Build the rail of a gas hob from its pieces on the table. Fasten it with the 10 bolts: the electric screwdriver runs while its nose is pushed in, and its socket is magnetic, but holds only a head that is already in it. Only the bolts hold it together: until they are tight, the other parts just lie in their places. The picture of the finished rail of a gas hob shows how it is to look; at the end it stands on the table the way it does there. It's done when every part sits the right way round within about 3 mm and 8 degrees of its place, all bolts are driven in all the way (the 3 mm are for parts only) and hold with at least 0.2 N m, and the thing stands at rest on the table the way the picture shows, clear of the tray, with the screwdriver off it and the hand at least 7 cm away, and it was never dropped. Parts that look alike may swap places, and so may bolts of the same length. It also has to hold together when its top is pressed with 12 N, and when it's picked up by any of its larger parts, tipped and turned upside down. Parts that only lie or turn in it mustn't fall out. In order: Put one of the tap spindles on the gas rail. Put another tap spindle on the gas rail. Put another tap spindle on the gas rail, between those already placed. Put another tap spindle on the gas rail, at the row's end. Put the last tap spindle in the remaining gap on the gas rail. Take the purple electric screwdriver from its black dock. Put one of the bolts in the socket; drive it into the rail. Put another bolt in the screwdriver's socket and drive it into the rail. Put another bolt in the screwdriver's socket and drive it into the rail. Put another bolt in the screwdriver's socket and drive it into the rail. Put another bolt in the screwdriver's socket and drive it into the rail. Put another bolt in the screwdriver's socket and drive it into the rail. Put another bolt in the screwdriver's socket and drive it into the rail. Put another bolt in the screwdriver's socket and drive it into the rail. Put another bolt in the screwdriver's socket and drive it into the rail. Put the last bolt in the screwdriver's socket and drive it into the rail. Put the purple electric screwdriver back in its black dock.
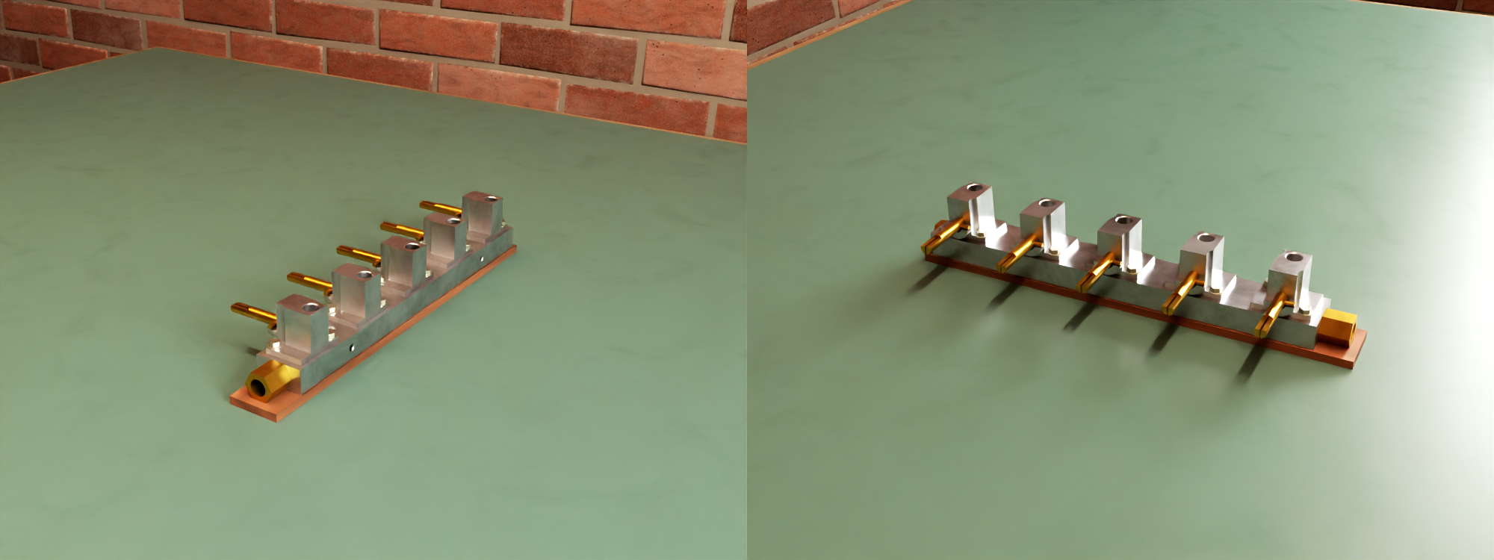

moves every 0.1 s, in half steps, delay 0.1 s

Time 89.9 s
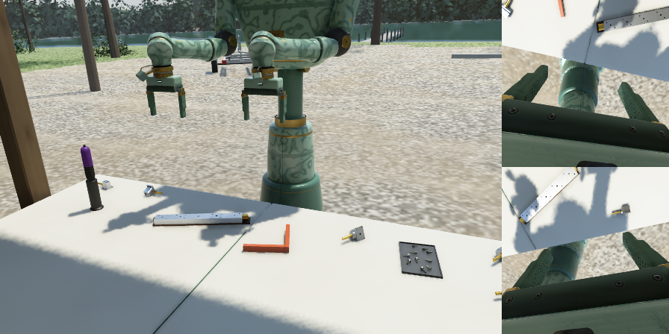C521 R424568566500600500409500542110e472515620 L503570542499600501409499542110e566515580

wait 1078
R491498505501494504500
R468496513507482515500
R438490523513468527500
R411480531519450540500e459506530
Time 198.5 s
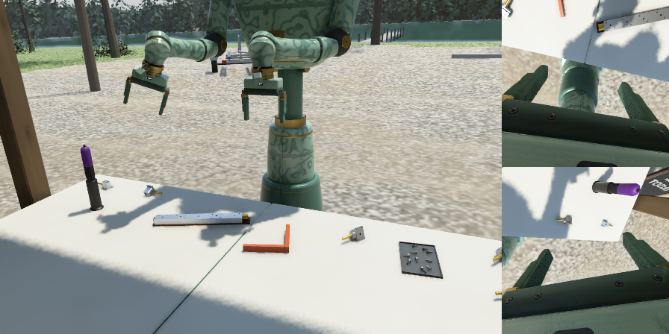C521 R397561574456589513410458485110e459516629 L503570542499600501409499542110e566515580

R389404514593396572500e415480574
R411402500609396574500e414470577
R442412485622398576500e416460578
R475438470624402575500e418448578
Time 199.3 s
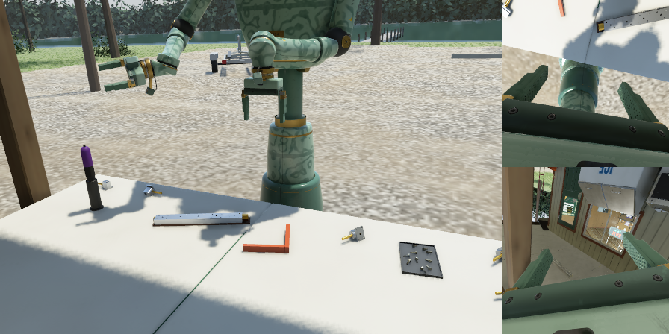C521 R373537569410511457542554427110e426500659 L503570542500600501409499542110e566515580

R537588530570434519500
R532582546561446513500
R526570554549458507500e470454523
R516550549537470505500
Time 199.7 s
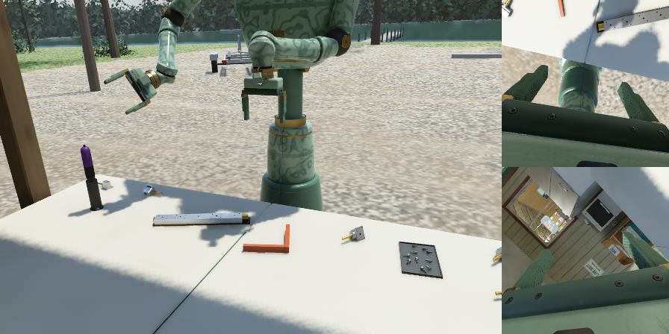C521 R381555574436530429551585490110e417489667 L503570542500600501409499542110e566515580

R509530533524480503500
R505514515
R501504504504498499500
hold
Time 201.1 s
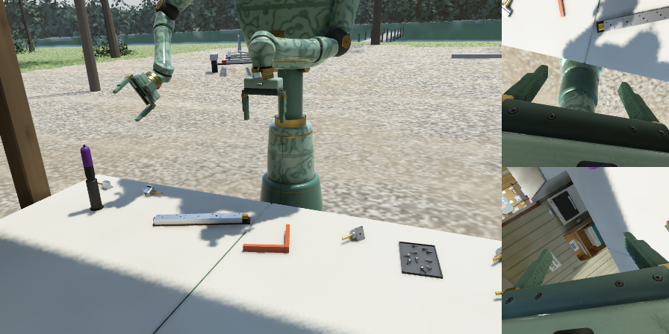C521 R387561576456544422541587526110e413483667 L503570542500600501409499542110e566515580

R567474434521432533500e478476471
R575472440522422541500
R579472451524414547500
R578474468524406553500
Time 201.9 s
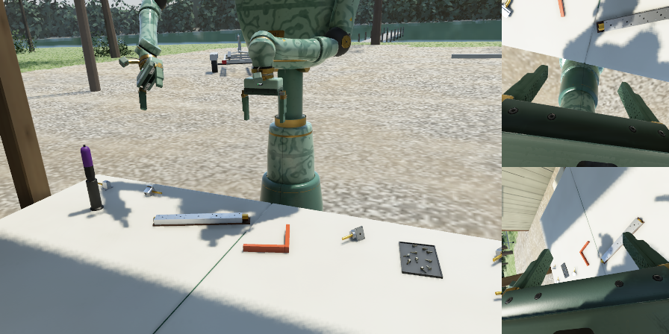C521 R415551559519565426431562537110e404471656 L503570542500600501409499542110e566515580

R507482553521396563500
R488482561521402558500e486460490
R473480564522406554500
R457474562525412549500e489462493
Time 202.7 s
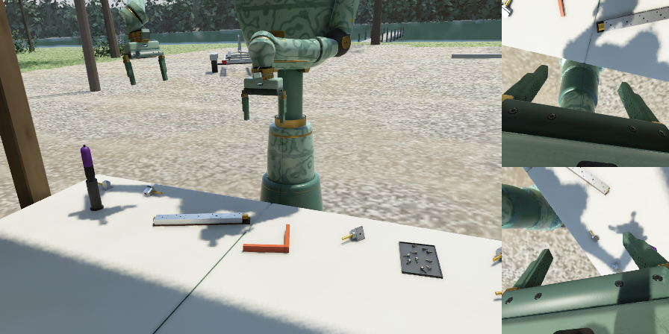C521 R407541581513598486431499427110e398455654 L503570542500600501409499542110e566515580

R466480530516464518500
R477484518511476513500e497488499
R489490510506488506500
R497496503
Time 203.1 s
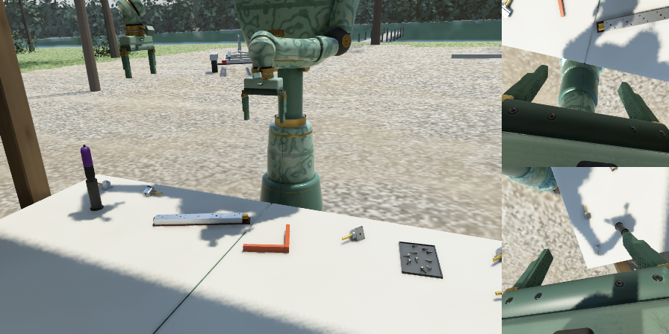C521 R400537587501600499454500411110e398451654 L503570542500600501409499542110e566515580

R500500500501500502500
hold
hold
hold
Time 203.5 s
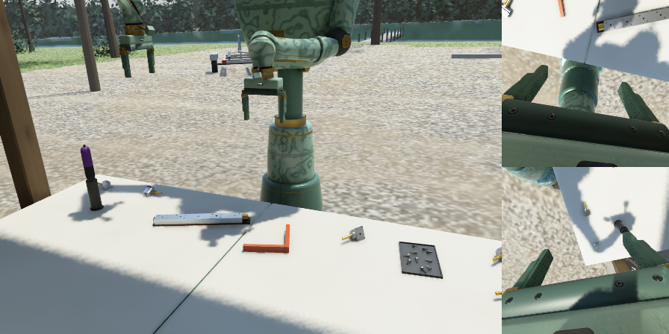C521 R399536588500600500455500411110e398451654 L503570542500600501409499542110e566515580

hold
hold
hold
R501498502
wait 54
L499498498
L498490488497504503500
L492474471492514507500e517498467
L489454453487524511500e530492437
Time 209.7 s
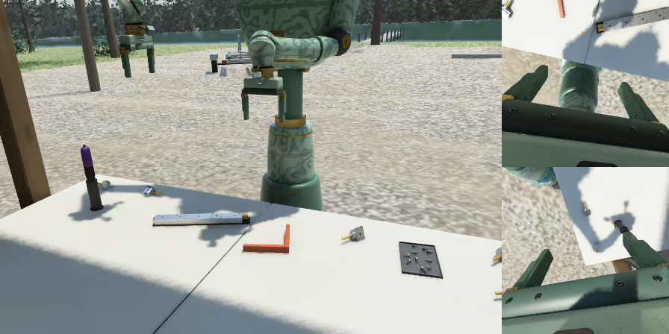C521 R399536588500600500455500411110e398451654 L503569541499600500410499543110e566515579

L489438442484532514500e542484417
L496426442483540512500e553470400
L510424453484548509500e563456391
L529428467489554504500e572440388
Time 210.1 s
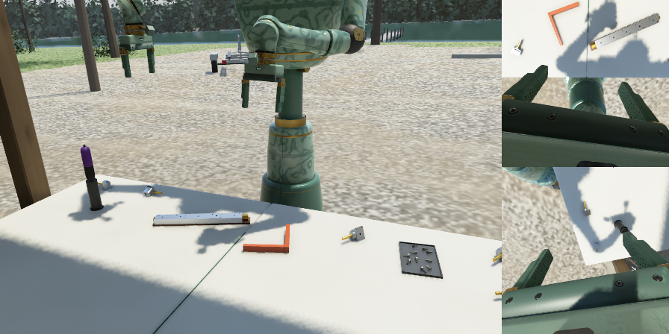C521 R399536588500600500455500411110e398451654 L501556530489599489422498563110e575511563

L551436483492554496500e578424392
L575448496499550490500e582412403
L593458507505544484500e583408420
L602468515511534482500e577412439
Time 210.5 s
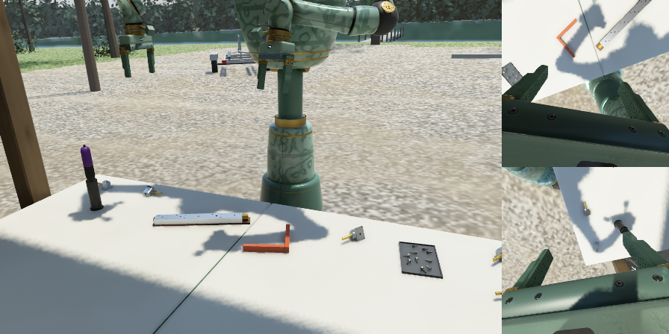C521 R399536588500600500455500411110e398451654 L511542526486598488453504588110e592496540

L599474520515526480500e568420457
L587480522515518482500e556434471
L565484519513512487500
L538490513508506491500e521472493
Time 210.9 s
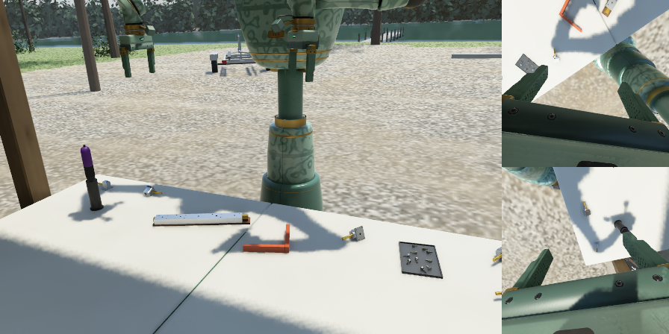C521 R399536588500600500455500411110e398451654 L532537530497600497472502596110e607479530

L516496505
hold
hold
hold
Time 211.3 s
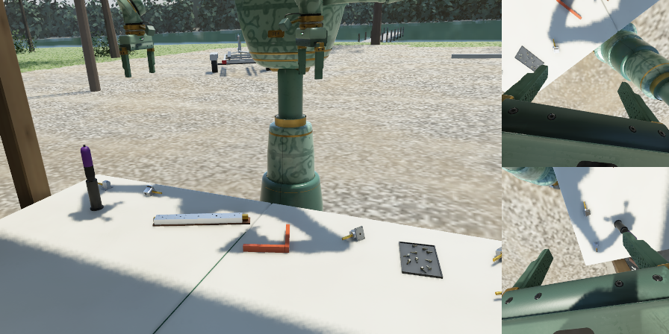C521 R399536588500600500455500411110e398451654 L537536531500600500475500597110e610476530

hold
hold
hold
hold
hold
hold
L501500502
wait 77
R502496499500500500460
R503492501500500500460
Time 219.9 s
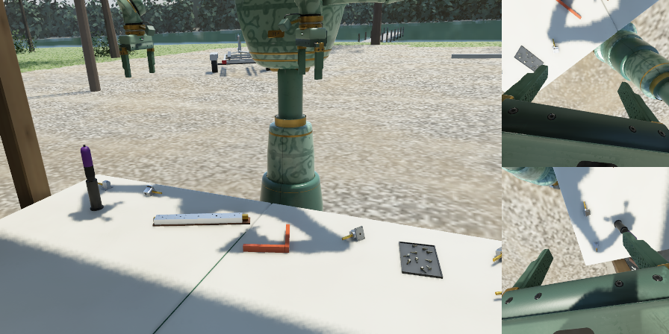C521 R399536588500600500455500411110e398451654 L537536531500600500475500597110e610476530

R501490502500500500460
R501494502500500500460
R500498500500500500472
hold
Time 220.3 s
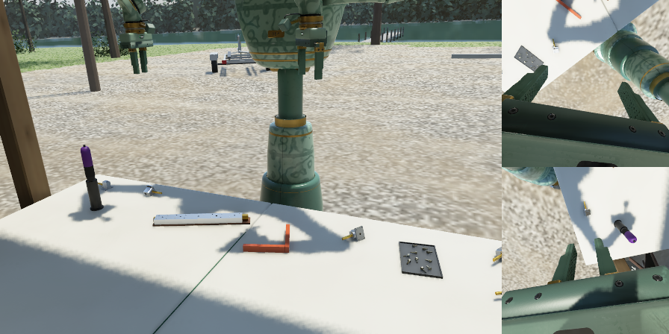C521 R399535588500600500455500410028e398451655 L537536531500600500475500597110e610476530

hold
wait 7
R503502501 L500502500
R500506500e501510502 L500506500
R500514500 L501514502e500508494
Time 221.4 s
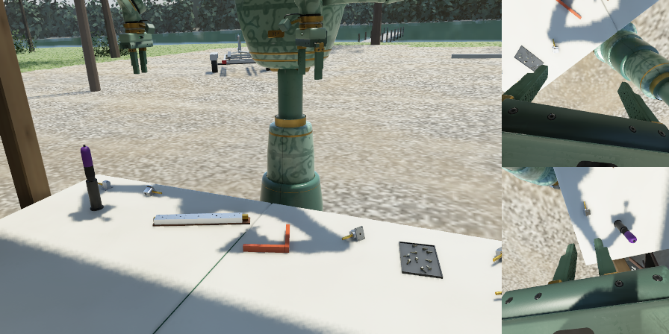C521 R399535588500600500455500411028e398451655 L537536531500600500475500597110e609476530

R500522500e501528502 L501522502
R500526500e501532502 L500528500
R501534502e501540502 L500534500e501528496
R501540502e501548504 L500540500e500534494
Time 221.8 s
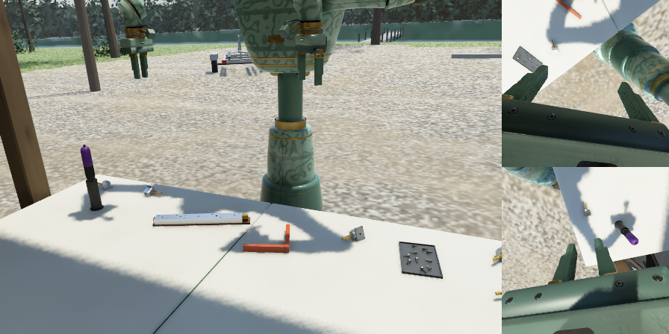C521 R399540588500600500455500411028e398456655 L537541531500600500475500597110e609480529

R500546500e501552502 L500546500e501542496
R500552500e501558502 L500552500e501548496
R500558500e501562502 L500556500e501554496
R501562502e499568503 L500562500e500560494
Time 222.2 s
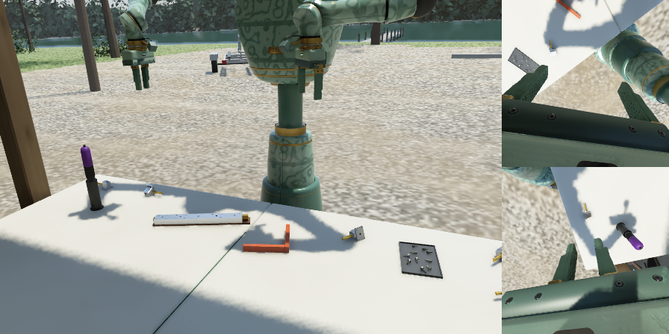C521 R399550588500600500455500411028e398468655 L537551531500600501475500597110e609488528

R503566501e499572503 L500566500e501566491
R500570500e496574501 L503570501e503572489
R500572500e494578502 L503572501e503578482
R500574500e491582503 L502574499e503582478
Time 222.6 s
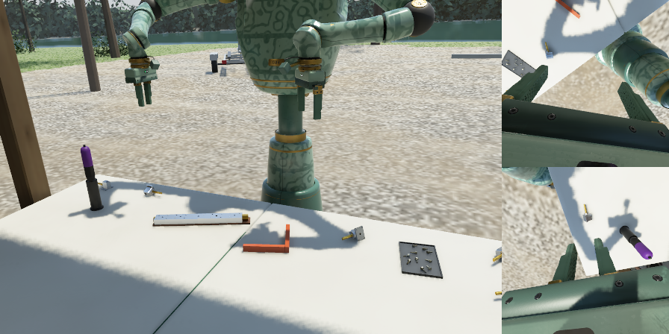C521 R399565588500600500455500411028e399483656 L537566531501600501475500597110e609501529

R501578502e486584502 L500576500501500502500e503588472
R501578502500500500500e482586502 L501578502e503594465
R500576500e478586503 L501576502e503600459
R502576499e473588502 L503576501e505604450
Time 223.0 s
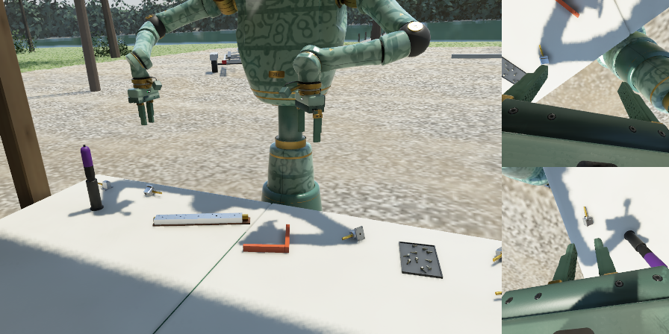C521 R399582588500600500455501411028e401500656 L537582531501600501475499597110e608515531

R502576499e468588504 L502576499e506608443
R500574500500500500500e464588506 L502574499e507614437
R500570500e458586507 L503570501e508616430
R501568502e452584507 L503566501501500502500e510618423
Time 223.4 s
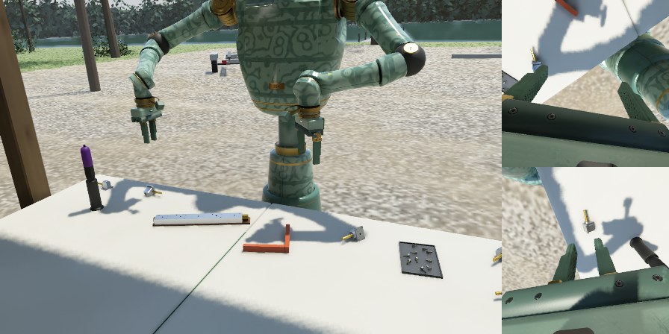C521 R399598588500600501455501411028e403515655 L537599531501600501475499597110e607529533

R500562500e448582509 L503562501e510620417
R500558500e446582509 L500558500e511622412
R500554500e442578511 L500554500e512622408
R501548502e441574511 L503548501e513618405
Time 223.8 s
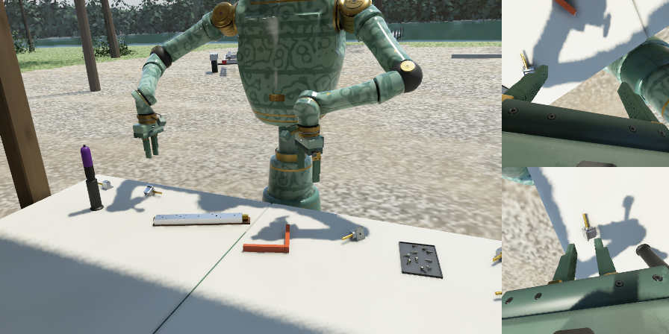C521 R399612588500600501455501411028e404528654 L536613531501600501475499597110e607540533

R502542499e439568512 L504540501e514614403
R502536499e439562512 L504534499e514608403
R500528500e441556511 L502528499e512602403
R498520501e443548512 L502522499e511594406
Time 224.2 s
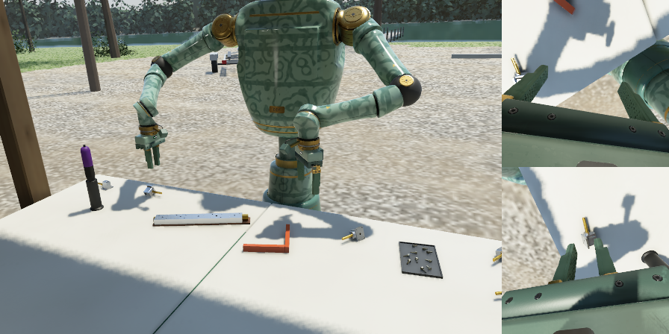C521 R400622588500600500455501411028e403538654 L537623531501600501475499597110e607550531

R500514500e447540511 L503516501e510582410
R500508500e451530510 Le510570417
Re456522508 Le507558424
R501500502e458518507 Le506552429
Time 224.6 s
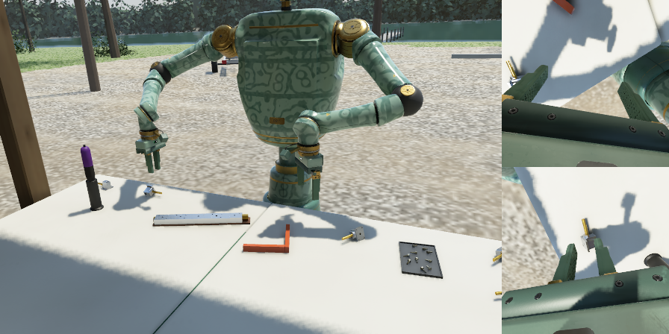C521 R399626588500600501455501411028e401543655 L537626531501600501475499597110e607555528

Re458520507 Le506556429
Re458518507 Le508556428
Re456518508 Le507556426
Re456518508 Le507556426
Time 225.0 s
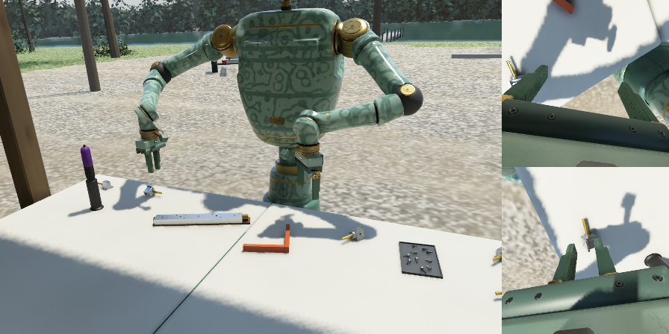C521 R399626588500600501455501411028e402542655 L537626531501600501475499597110e607555528

hold
hold
hold
hold
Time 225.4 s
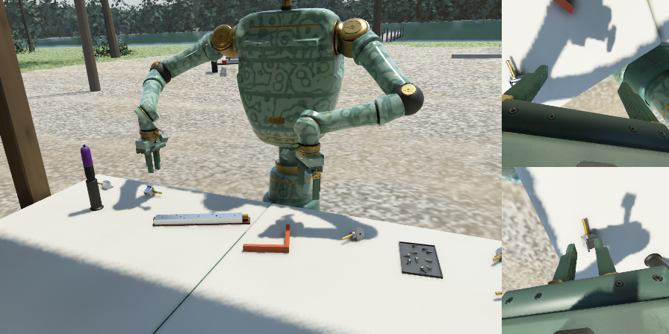C521 R399626588500600501455501411028e402542655 L537626531500600501475499597110e608555529

hold
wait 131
R500510500
R500528500498500501500
R502548499
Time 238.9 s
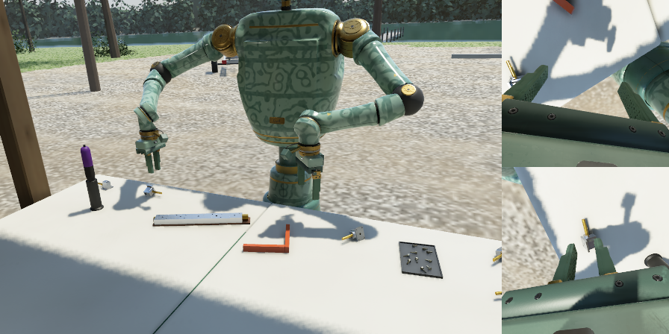C521 R399626588500600501455501411028e402543655 L537626531500600501475499597110e608555529

R500566500
R500574500
R500568500
R502552499
